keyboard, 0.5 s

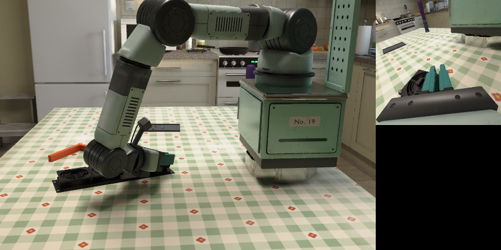R -51 355 999, 57 28 77, 80 0 -60, 11. Camera 400, 0 25 97, 100 -1 0

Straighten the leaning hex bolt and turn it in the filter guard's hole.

> r11 z15
